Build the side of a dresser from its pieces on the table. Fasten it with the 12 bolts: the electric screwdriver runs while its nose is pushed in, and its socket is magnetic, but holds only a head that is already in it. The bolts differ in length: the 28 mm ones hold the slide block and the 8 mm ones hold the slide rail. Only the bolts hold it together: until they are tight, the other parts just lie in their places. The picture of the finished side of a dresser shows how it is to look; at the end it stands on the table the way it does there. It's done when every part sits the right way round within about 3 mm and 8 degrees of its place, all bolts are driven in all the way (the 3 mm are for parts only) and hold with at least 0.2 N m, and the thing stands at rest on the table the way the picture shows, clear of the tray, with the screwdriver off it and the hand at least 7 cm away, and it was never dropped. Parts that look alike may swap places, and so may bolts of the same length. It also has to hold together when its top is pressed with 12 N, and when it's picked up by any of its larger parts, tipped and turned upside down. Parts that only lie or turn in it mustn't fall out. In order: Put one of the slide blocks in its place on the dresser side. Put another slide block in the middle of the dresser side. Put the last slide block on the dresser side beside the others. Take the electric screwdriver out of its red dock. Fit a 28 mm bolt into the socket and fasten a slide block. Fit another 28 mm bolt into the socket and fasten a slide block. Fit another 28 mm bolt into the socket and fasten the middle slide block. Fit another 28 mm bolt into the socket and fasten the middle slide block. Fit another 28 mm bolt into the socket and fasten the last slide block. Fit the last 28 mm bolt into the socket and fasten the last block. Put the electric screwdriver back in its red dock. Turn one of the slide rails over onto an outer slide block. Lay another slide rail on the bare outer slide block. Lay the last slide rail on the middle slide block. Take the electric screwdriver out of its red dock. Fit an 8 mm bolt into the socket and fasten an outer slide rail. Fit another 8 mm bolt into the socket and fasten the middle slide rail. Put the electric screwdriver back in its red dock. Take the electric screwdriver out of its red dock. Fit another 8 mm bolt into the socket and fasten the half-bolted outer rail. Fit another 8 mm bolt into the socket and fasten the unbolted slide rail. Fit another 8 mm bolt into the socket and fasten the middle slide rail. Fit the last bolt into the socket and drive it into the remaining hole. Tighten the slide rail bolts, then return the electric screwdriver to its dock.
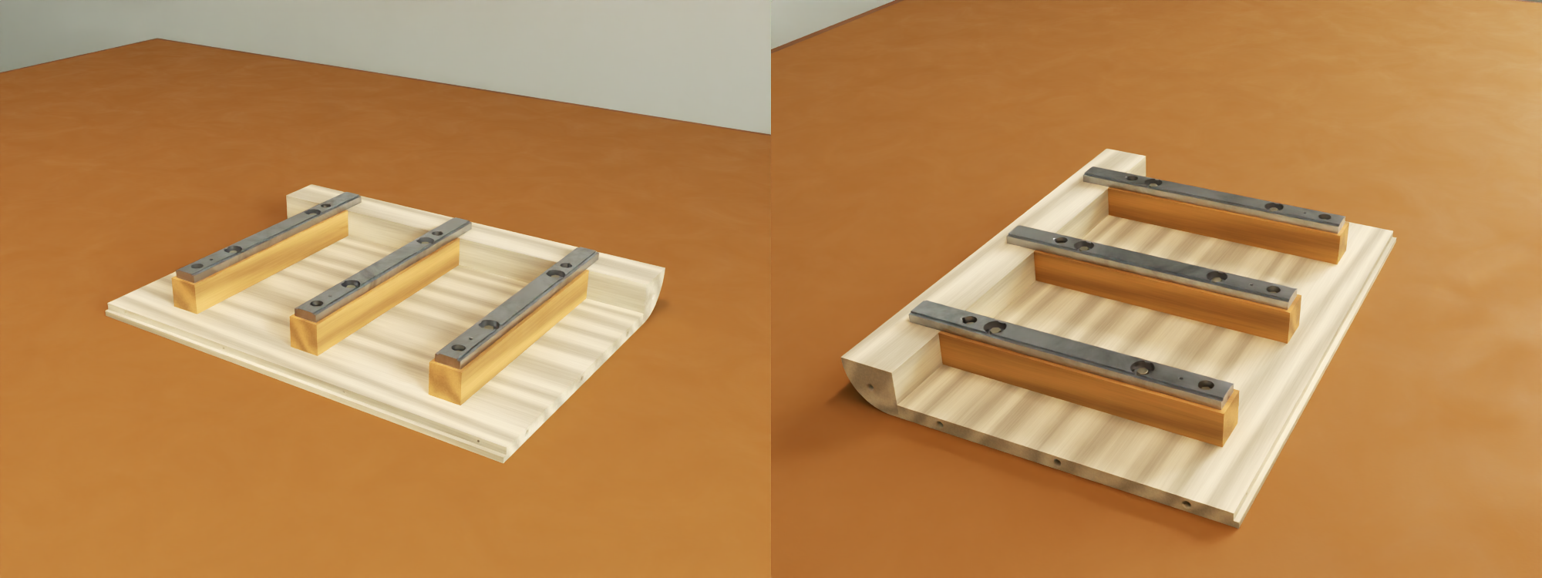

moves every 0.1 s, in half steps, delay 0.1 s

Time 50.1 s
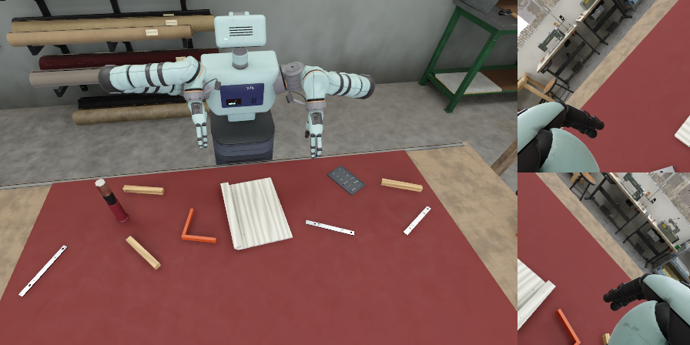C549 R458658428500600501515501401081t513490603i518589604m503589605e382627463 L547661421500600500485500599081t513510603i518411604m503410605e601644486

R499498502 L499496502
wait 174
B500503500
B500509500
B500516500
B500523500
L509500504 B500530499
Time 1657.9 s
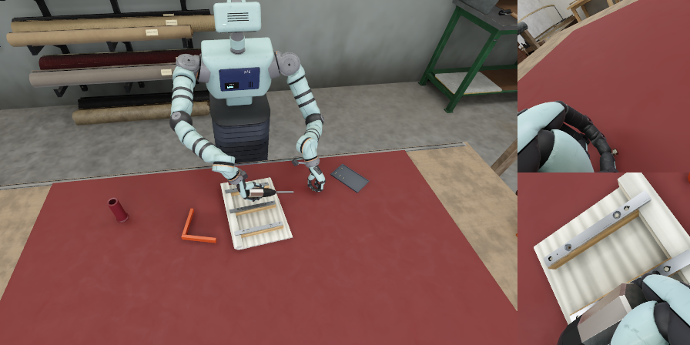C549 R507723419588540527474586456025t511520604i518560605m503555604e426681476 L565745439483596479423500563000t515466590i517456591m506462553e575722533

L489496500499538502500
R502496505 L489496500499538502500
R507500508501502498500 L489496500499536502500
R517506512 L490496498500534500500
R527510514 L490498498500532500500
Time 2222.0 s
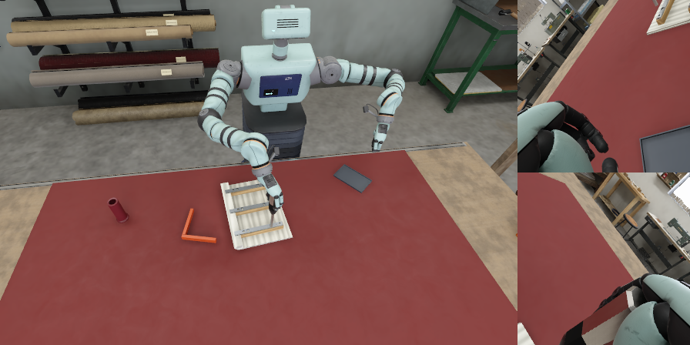C549 R518694386505600501548498412025t505521603i518558606m503557605e458668462 L624705464500600500520500598002t515471591i515449591m506464563e661674552

hold
hold
hold
Rt505522493
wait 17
Rt504522493
hold
hold
Ri500484495
Rt506522494
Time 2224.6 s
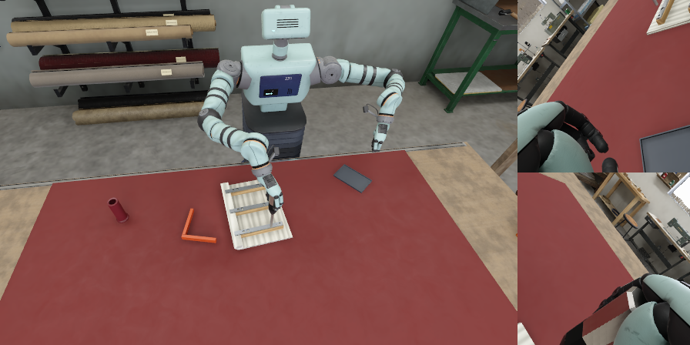C549 R518694386505600501548498412025t504521603i518558606m503557605e458668462 L624705464500600500520500598002t515471591i515449591m506464563e661674552

Rm501492497
Ri498485495
hold
hold
Rt507522493
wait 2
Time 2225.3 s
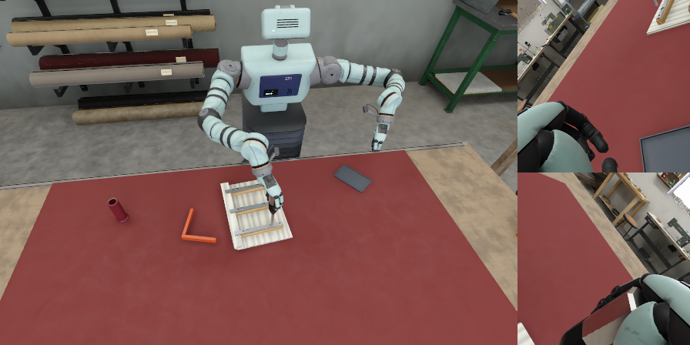C549 R518694386505600501548498412024t504521603i520557605m503557605e458668462 L624705464500600500520500598002t515471591i515449591m506464563e661674552

hold
hold
hold
Rt507522493
hold
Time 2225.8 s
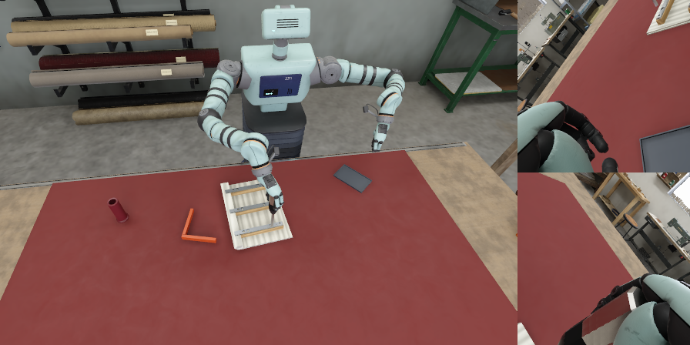C549 R518694386505600501548498412024t504521603i520557605m504557605e458668462 L624705464500600500520500598002t515471591i515449591m506464563e661674552

hold
hold
Ri497485495
hold
Rt507523493
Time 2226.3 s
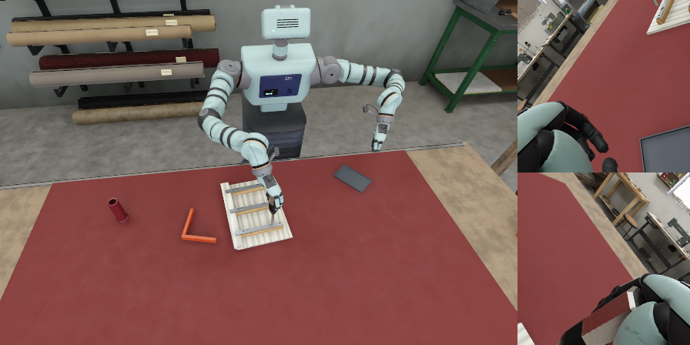C549 R518694386505600501548498412025t505520603i520558605m503557605e458668462 L624705464500600500520500598002t515471591i515449591m506464563e661674552

hold
hold
hold
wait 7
Rt505523493
hold
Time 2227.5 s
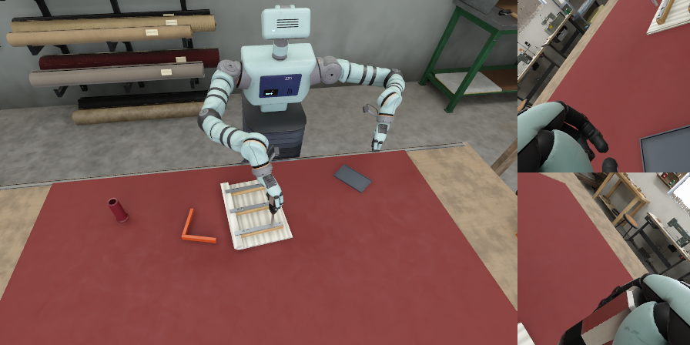C549 R518694386505600501548498412025t506520603i519558605m503557605e458668462 L624705464500600500520500598002t515471591i515449591m506464563e661674552

hold
hold
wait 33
R498496505
R497498507
R495502511
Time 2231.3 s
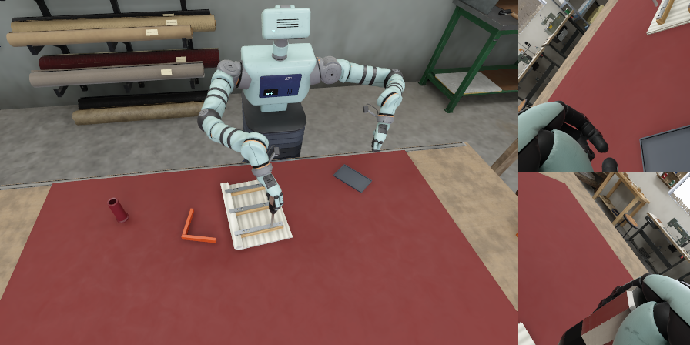C549 R518694387505600501548498412025t505520603i519558605m503557605e457668462 L624705464500600500520500598002t515471591i515449591m506464563e661674552

R493504515
R495506515
R497506512
R499504506
R500500504
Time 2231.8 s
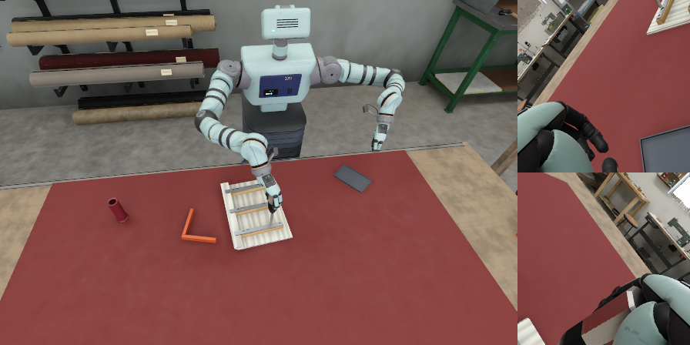C549 R518697389505600501547498412025t505520603i519558605m503557605e454670462 L624705464500600500520500598002t515471591i515449591m506464563e661674552

hold
hold
R497494503
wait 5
R498496504
hold
R498496505
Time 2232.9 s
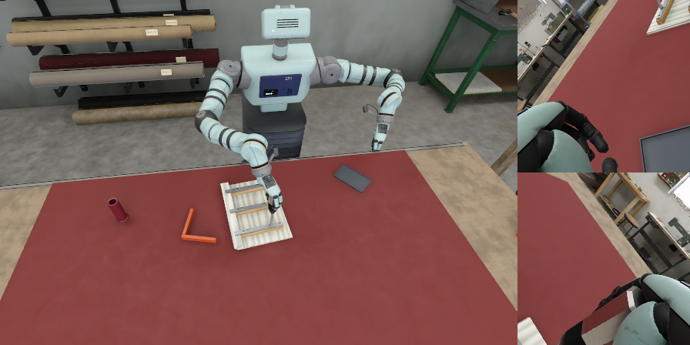C549 R518698389505600501548498412025t505520603i519558605m503557605e454670462 L624705464500600500520500598002t515471591i515449591m506464563e661674552

R498496505
R497498503
R497498503
hold
R498496504
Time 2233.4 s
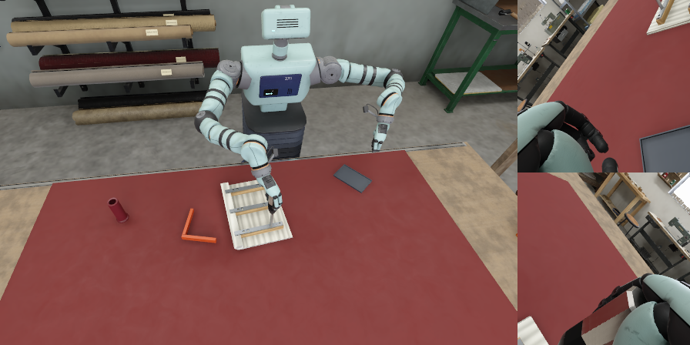C549 R518698390505600501548498412025t505520603i519558605m503557605e454671463 L624705464500600500520500598002t515471591i515449591m506464563e661674552

hold
hold
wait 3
R499506502t505520495i499486496m500493498
R499524502t505519495m500494498
R498528504t505518496i499487496
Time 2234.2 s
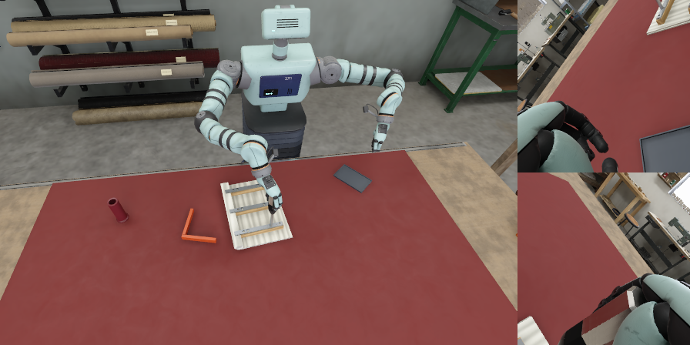C549 R518699389505600501548498412025t505520603i519558605m503557605e454671463 L624705464500600500520500598002t515471591i515449591m506464563e661674552

Rt505517496i498488496m500495498
R496518498i498489497
Rt517516498m500492498
hold
Rt519516498
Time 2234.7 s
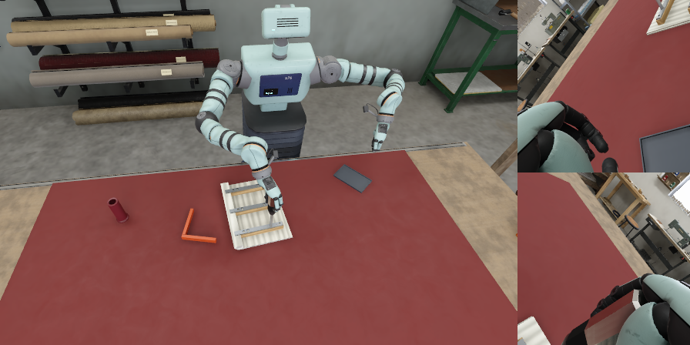C549 R518701390505600500548497413023t497521602i520556605m503558605e454673463 L624705464500600500520500598002t515471591i515449591m506464563e661675552

Rt509517497m501495499
Rt506517496i498489497
hold
hold
Rt505516496
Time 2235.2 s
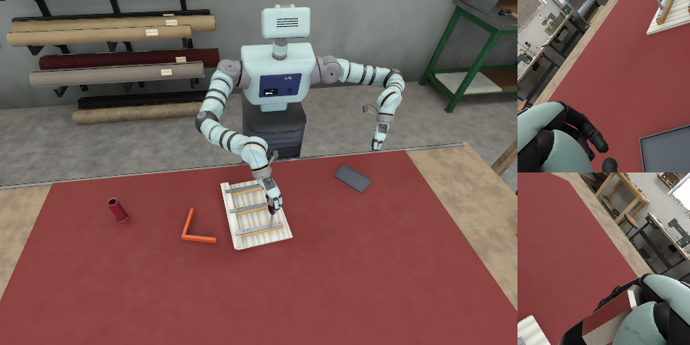C549 R518701390505600500548498412025t505520603i519558605m503557605e454672463 L624705464500600500520500598002t515471591i515449591m506464563e661675552

hold
hold
R497514501t506522494i498485495m500494497
R496508500t506523493m500493497
R494504504500500500500
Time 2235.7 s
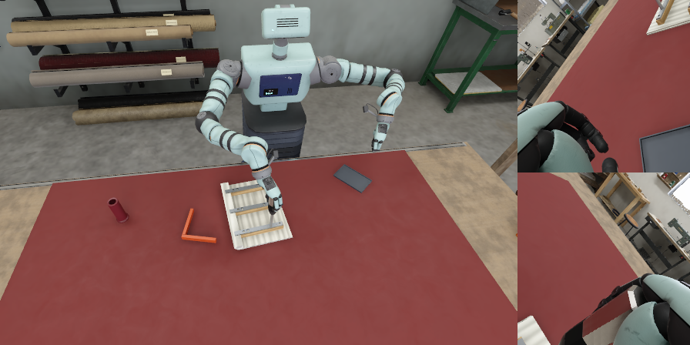C549 R518701390505600500548498412025t504520603i519557605m503557605e455672463 L624705464500600500520500598002t515471591i515449591m506464563e661675552

R492496507496500498500t506523494i498485495m501493498
R486494516492500494500
R482498525486500492500
R479502532481500489500t505523493
R476506538475500487500
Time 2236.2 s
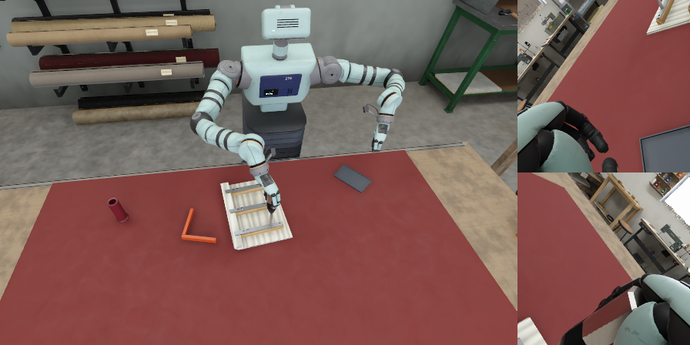C549 R516700392508599494547490412024t504520603i519557605m503557605e448674465 L624705464500600500521500598002t515471591i515449591m506464563e661674552

R475508541473500486500
R476512544473500486500
R478510543476500485500t505522494
R480506539478500486500
R484494530483500490500
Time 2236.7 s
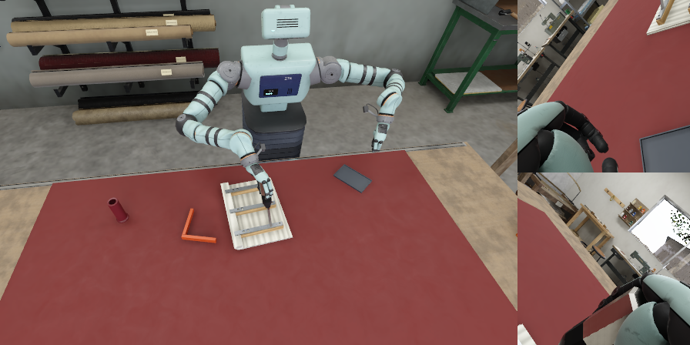C549 R511701403522592468543461419024t502521603i519557605m503557605e428686477 L624705464500600500520500598002t515471591i515449591m506464563e661674552

R488478521489500495500
R493464510
R499452502507500503500
R508448497516500507500
R515450491523500513500t506522494
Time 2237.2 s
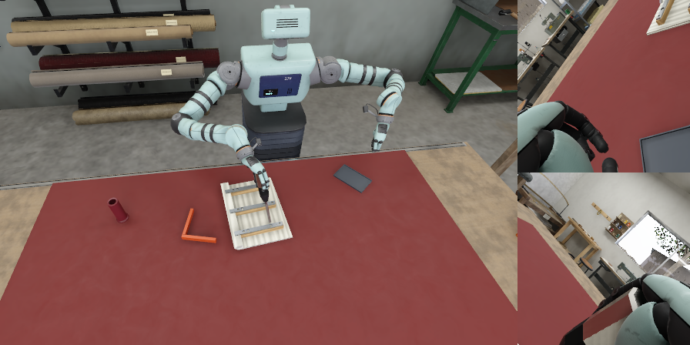C549 R509695405525590464542456421024t501520603i519557605m503557605e426684477 L624704464500600500520500598002t515471591i515449591m506464563e661674552

R518454489528500515500
R519458487530498516500
R520462485528498515500m500492497
R519466487527500514500
R513470491523500513500i499486496
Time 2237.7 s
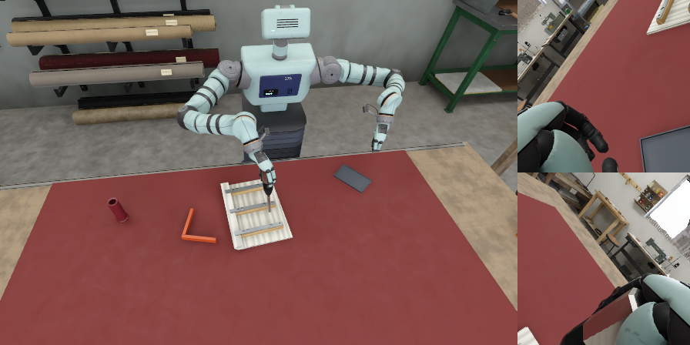C549 R514685402512599488547484413024t501520603i519557605m503557605e438669467 L624705464500600500520500598002t515471591i515449591m506464563e661674552

R507478494516500509500
R503486497508500506500
hold
hold
hold
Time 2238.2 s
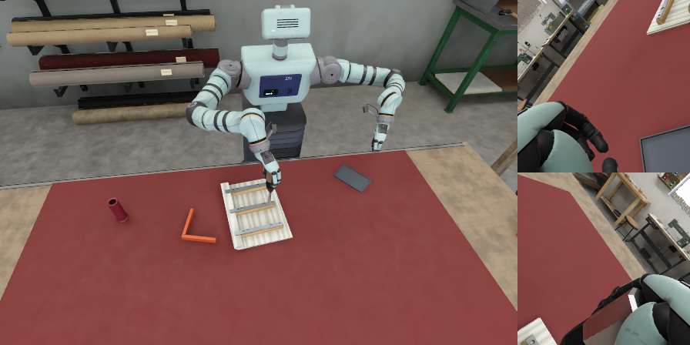C549 R516682400505600502548500412024t501521603i519557605m503557605e447662464 L624705464500600500520500598002t515471591i515449591m506464563e661674552

R498494504
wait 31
Rm501492496
hold
hold
hold
hold
Rm500492497
hold
hold
hold
hold
hold
hold
hold
hold
hold
hold
hold
hold
hold
hold
R497494503
R484492502500502500500 L499484502
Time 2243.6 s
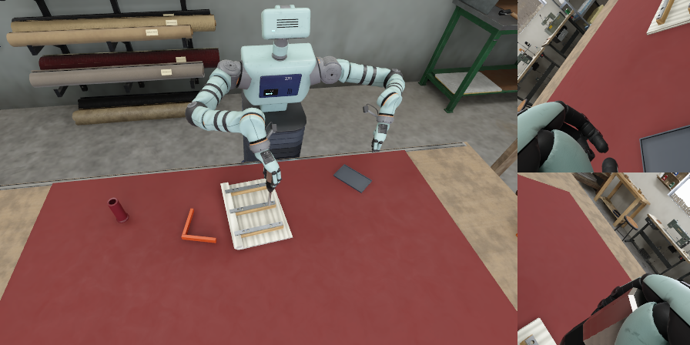C549 R516682401505600502548499412024t501521603i519556605m503557605e447662464 L624705464500600500520500598002t515471591i515449591m506464563e661674552

R470490499498504499500 L499470502
R447484496498508499500 L498448504
R426478495500510500500 L498426505
R408472496500510500500 L498410504
R401468497498512499500 L499406502e497448483
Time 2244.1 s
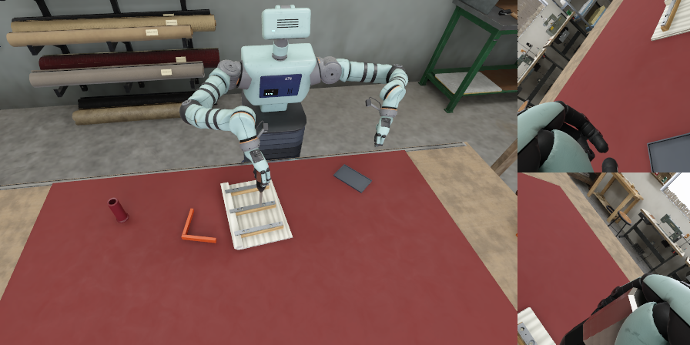C549 R505679399505600501543499410024t501521603i519556605m503557605e440661466 L624694464500600500520500598002t515471591i515449591m506464563e661667552

R400470494498512499500 L499416502
R402472493497512501500 L500434504
R403478491499512502500 L502460505
R404474490500514500500 L503478503
R403474491499514502500
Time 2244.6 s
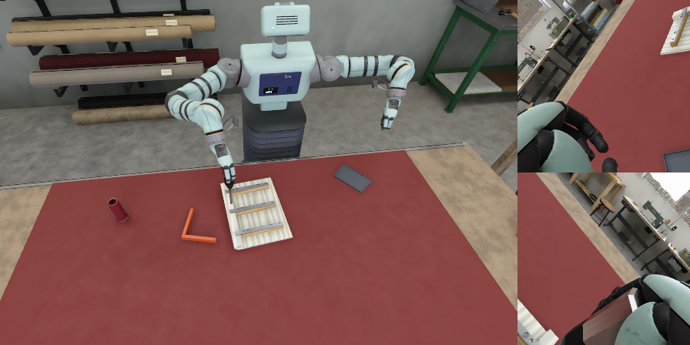C549 R478673397505600499533497406023t501521603i519556605m503557605e426657475 L624675464500600500520500598002t515471591i515449591m506464563e660655550

R401472495497512501500
R403472496497512501500 L500496504
R404476494499512502500
R408478494500512500500
R417478495498512499500
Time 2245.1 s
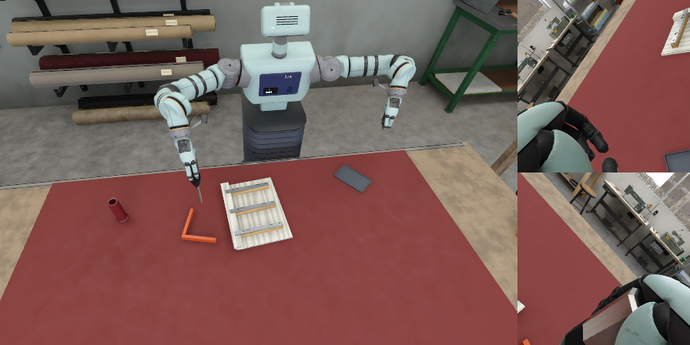C549 R451667394505600497521496402023t501521603i519556605m503557605e418654481 L624674464500600500520500598002t515471591i515449591m506464563e660654550

R433478498497510501500
R452482498499506502500
R476488500499504502500
hold
R500494504
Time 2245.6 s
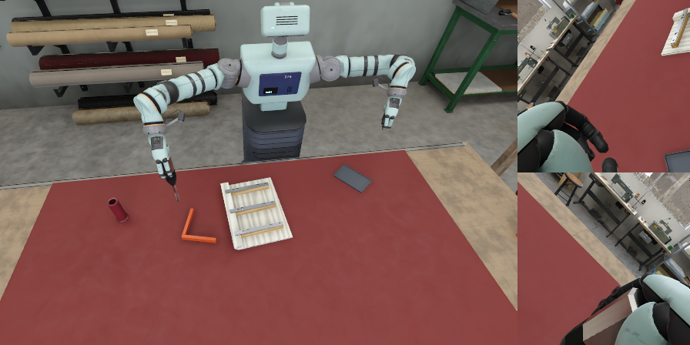C549 R435664393505600496514496401023t500521603i519556605m503557605e416652483 L624674463500600500520500598002t515471591i515449591m506464563e660654550

hold
hold
hold
B499496500
B496486500
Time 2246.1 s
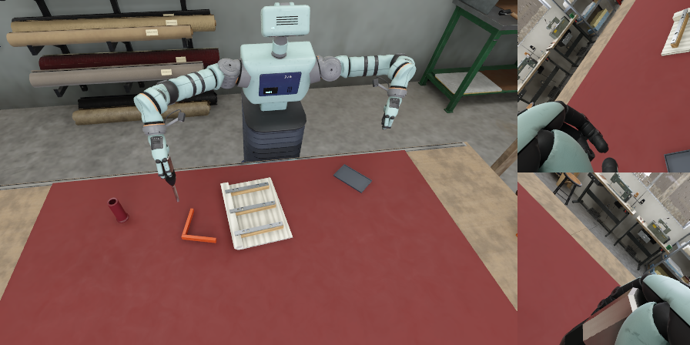C549 R435664393504600496513495401023t500521603i519556605m503557605e416652483 L624674463500600500520500598002t515471591i515449591m506464563e660654550

B492474500
B489463501
B487454501
Rt508521494 B484447500
B483442500
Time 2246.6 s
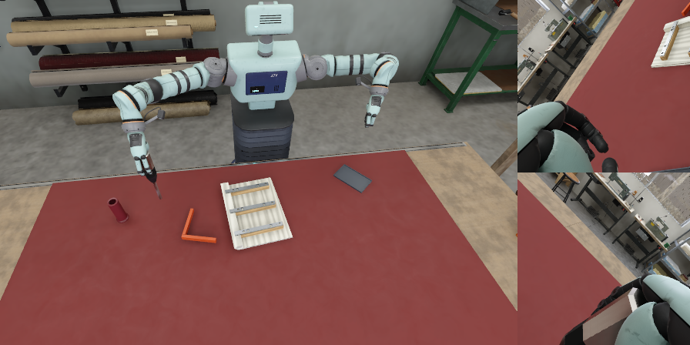C549 R416664396504600496513495401023t500521603i519556605m503557605e400652486 L605674467500600500520500598002t515471591i515449591m506464563e644654552

B482439501
B482440501
B484444500
B486450500
B488458501
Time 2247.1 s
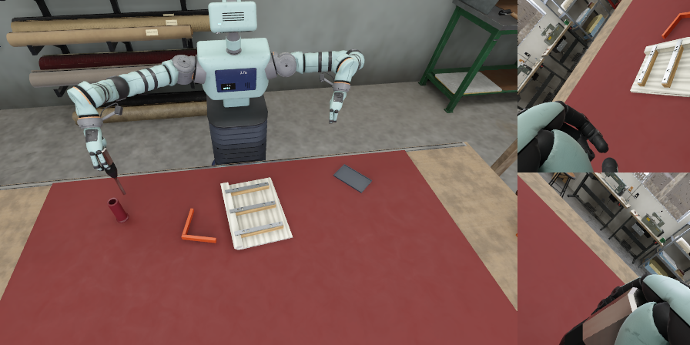C549 R382664400505600496514495401023t501521603i519557605m503557605e367652490 L572674471501600500520500598002t515471591i515449591m506464563e611654557

B490468501
B494480500
B497491500
hold
hold
